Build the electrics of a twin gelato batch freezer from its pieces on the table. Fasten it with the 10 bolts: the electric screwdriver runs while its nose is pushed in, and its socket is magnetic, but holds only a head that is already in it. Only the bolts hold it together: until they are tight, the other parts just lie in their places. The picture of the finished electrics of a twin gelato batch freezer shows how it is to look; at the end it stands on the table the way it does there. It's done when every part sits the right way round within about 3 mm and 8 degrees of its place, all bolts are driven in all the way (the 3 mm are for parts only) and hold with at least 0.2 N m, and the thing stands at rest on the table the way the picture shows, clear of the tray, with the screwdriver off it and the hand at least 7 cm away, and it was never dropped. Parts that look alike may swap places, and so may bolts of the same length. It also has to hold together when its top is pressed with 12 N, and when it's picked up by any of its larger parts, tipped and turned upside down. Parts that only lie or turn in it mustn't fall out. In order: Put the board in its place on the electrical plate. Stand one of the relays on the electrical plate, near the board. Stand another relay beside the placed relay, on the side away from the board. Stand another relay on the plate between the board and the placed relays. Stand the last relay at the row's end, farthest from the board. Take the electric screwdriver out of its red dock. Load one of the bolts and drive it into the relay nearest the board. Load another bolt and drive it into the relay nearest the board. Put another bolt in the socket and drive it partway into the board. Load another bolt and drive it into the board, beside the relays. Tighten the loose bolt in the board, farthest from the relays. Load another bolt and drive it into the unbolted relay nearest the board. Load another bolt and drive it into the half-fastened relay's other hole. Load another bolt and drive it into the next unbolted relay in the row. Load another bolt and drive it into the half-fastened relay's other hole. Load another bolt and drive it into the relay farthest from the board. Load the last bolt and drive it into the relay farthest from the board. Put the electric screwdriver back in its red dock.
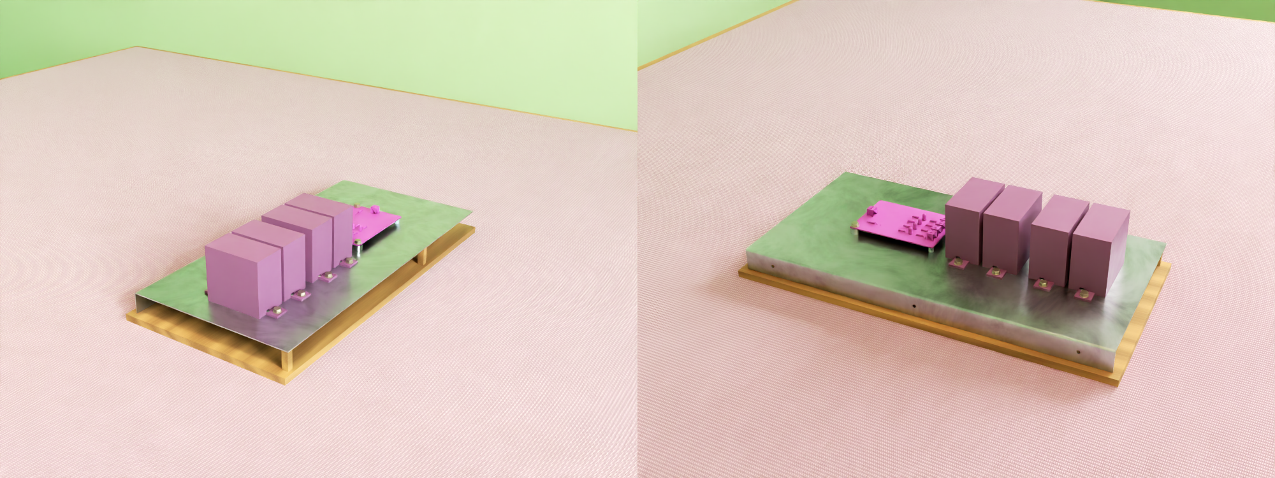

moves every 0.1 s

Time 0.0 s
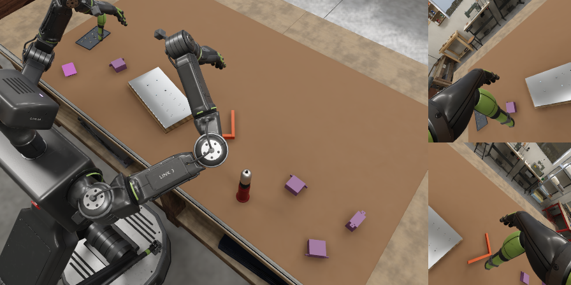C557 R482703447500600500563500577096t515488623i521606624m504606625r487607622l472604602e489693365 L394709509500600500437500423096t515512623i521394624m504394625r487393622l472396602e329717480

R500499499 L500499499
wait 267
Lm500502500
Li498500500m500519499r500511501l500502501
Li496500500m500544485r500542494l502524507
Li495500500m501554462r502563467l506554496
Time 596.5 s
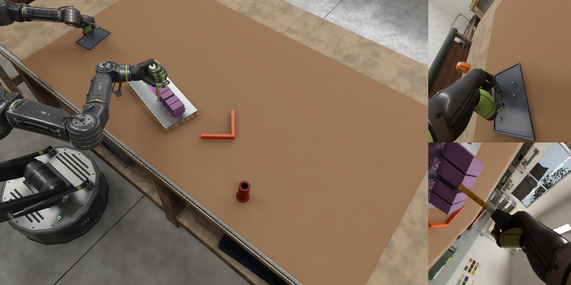C557 R449727457586508450549509586000t536565602i520536570m505535570r491531566l478530563e396702387 L338775582480598508480504402000t518460606i520447608m506455563r490458556l478458551e265722553

Rm500509489 L502498508500483500500
L502499508501484500500
L501500507500486500500
L500501505500490500500
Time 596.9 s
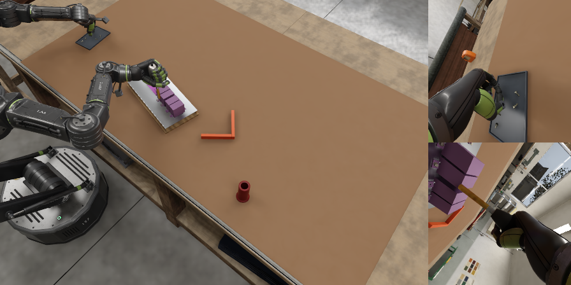C557 R449727457586508450549509586000t536565602i520536570m506535570r491531566l478530563e396702388 L339775585479598502506504400000t518460606i520447608m506455563r490458556l478458551e273721549

L499503502501494500500
L499504500
L499503500
L499502500
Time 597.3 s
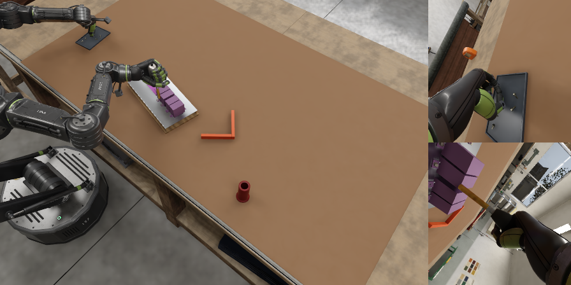C557 R449727457586508450549509586000t536565602i520536570m506535570r491531566l478530563e396702388 L339776586479598503509505401000t518460606i520447608m506455563r490458556l478458551e275722547

Rt497505497
L498500500t501496498
hold
hold
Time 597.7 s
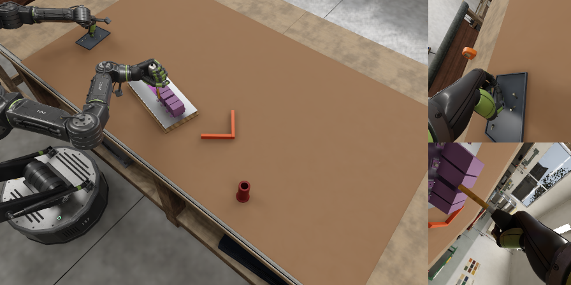C557 R449727457586508450549509586000t536565602i520536570m506535570r491531566l478530563e396702388 L339777586479598503509505401000t518460606i520447608m506455563r490458556l478458551e275722547

hold
Lt500497499i500504498
Lt500499499i500501499
Lt500501500i500499500
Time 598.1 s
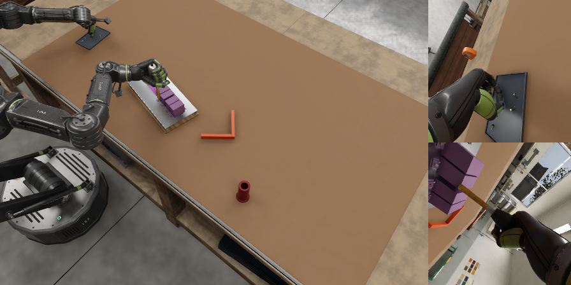C557 R449727457586508450549509586000t536565602i520536570m506535570r491531566l478530563e396702388 L339777586479598503509505401000t518460606i519447608m506455563r490458556l478458551e275722547

Lt500503500i500497500
hold
Rt498505497l501510487 Lt500501500i500497500m500501504r500502502l500501501
Lm500502507r500502506l501502505
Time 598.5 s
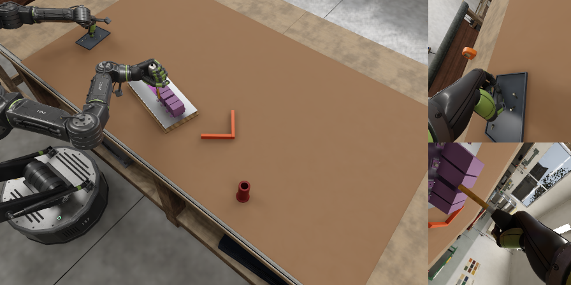C557 R449727457586508450549509586000t536565602i520536570m506535570r491531566l478530563e396702388 L339777586479598503509505401000t518463606i519444608m506455564r490458556l478458551e275722547

L499498499i500499500m500502507l500502503
Lt500501500i499499500m500500506l501502505
L499497500m500499505r500500502l500501504
L499496500t500504500i499497500r500500502
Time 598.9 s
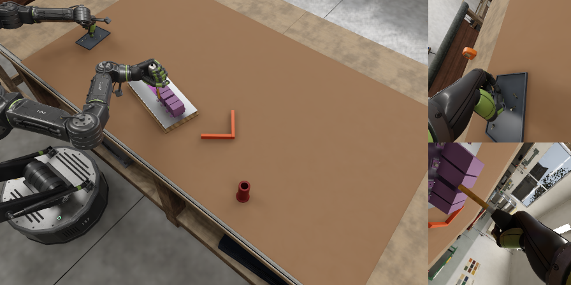C557 R449727457586508450549509586000t536565602i520536570m506535570r491531566l478530563e396702388 L339776586479598503509505401000t518463606i519442608m506457573r490460563l479461558e275722547

L499493499r500500502l500500502
L499491499t500504500i500496500r500500502
L499493500r500500502
L498494500r500500502
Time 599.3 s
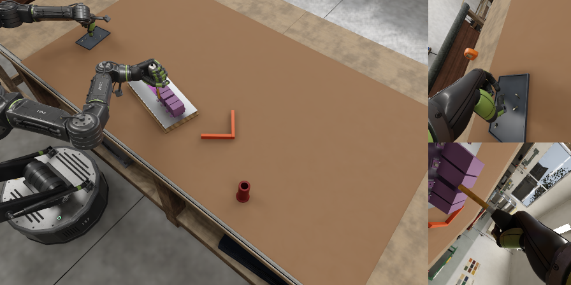C557 R449727457586508450549509586000t536565602i520536570m506535570r491531566l478530563e396702388 L339774586479598503509505401005t518467606i518439608m506456574r490460565l478461559e275721548

L498493500
Rm499508488 L499492500l500500501
L499494500
hold
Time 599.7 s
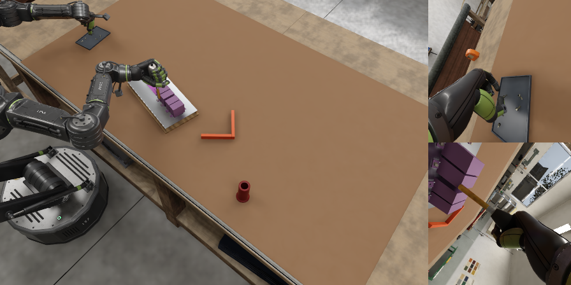C557 R449727457586508450549509586000t536565602i520536570m505535570r491531566l478530563e396702388 L339772586479598503509505401006t518468606i518438608m506456574r490460566l478461560e275720548

hold
L498499500
hold
hold
Rm500509489
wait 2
L499499500499502499500
L499499500498504499500
L499499501497508499500
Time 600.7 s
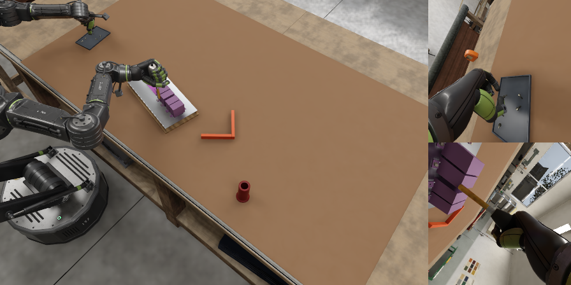C557 R449727457586508450549509586000t536565602i520536570m505535570r491531566l478530563e396702388 L339772586479598502506503400006t518468606i518438608m506456574r490460566l478461560e274720549

L499499501496512498500
L499499502495515497500
L499499503494517496500t500498500i500502500e481497510
L499499503494517496500i500502499l501500499
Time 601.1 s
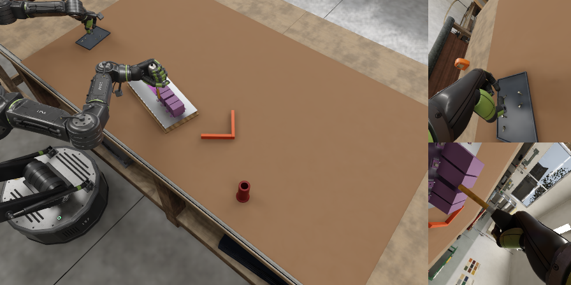C557 R449727457586508450549509586000t536565602i520536570m505535570r491531566l478530563e396702388 L339772587483599499485496401005t518467606i518438608m506456574r490460566l478461560e267720552

L499498503495517496500t500494498i500506497m500500498r500500498l501500498
Rl501511488 L499499502495518496500t500491496i501509496m500500497r500500497l501500497
L499499502495518495500t501490495i502509495m500500497r500500497
Ri502507486 L499499503495518495500t501493497i501506497m500500497r500500497l501500497
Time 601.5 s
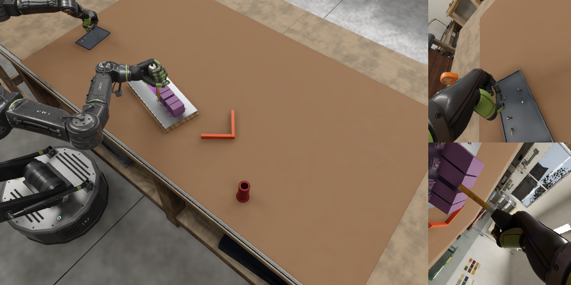C557 R449727457586508450549509586000t536565602i520536570m505535570r491531566l478530563e396702387 L340772587487599496462491408000t518460603i519446605m507456571r490460564l479461557e259720555

L500499503495518495500t500505502i499495504m500501500r500500499l500500499
L500500502495518495500t499506503m500500502r500500502l499500503
L499499502496518495500t499505503
L499499503496518495500m500500502
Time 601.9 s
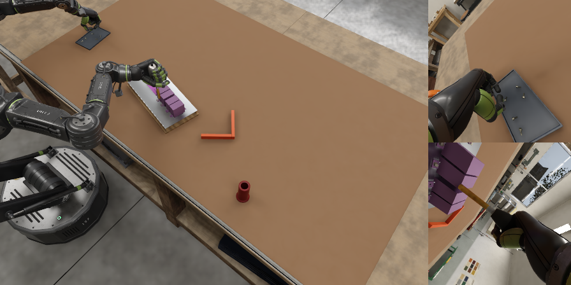C557 R449727457586508450549509586000t536565602i520536570m506535570r491531566l479530563e396702387 L340772588493599491435488425000t518464606i519442608m507456572r490460564l478461559e253721557

L499499503496518494500t500501501m500500502r500500502
L499500502496518494500
Rr498510486 L499500503497518494500
Ri501507486 L500499503497518494500
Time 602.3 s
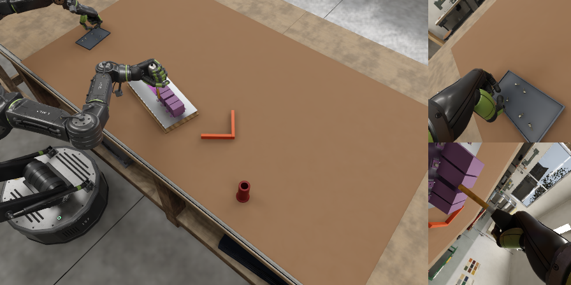C557 R449727457586508450549509586000t536565602i520536570m506535570r491531566l479530563e396702387 L341772590498599487417491445001t517465607i519442608m507456574r490460566l478461559e250723557

L499500502497518494500
L499500502497518494500
L499499502498518493500
L499499502498517493500
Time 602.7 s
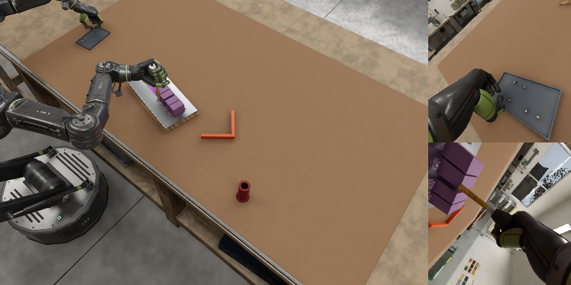C557 R449727457586508450549509586000t536565602i520536570m506535570r491531565l479530563e396702387 L341772591503598483405498470001t517465607i519442608m507456574r490460566l478461559e251725556

L499500502498515494500
Rr499510487 L500499501499512496500
L499499501500509497500
L499498500500505498500
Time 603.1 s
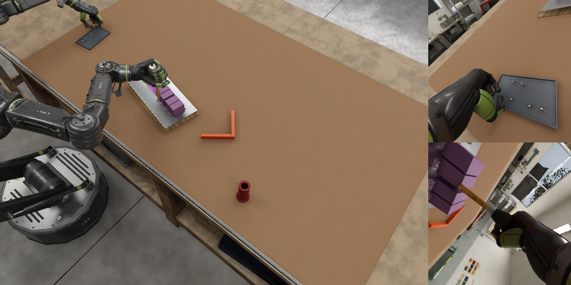C557 R449727457586508450549509586000t536565602i520536570m506535570r491531565l479530563e396702387 L342772591506598480401504488001t517465607i519442608m507456574r490460566l478461559e255726555

Rl500510487 L498499500
hold
hold
hold
hold
hold
hold
hold
Rl501511488
hold
hold
hold
hold
hold
hold
hold
hold
Rt498505497
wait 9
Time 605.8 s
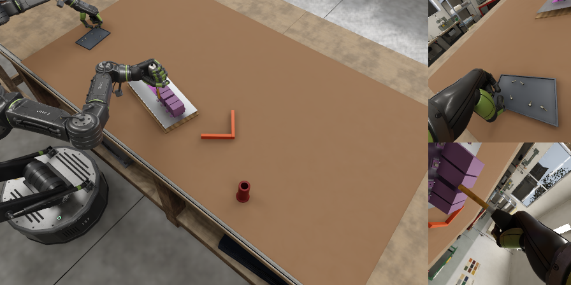C557 R449727457586508450549509586000t536565602i520536570m506535570r491531565l478530563e396702387 L342772592506598480401504489001t517465607i519442608m507456574r490460566l478461559e255726555

Rr498510488 L499499499500499500500
L499500499500497500500
L498502498500494500500
L498504497500490500500e487502503
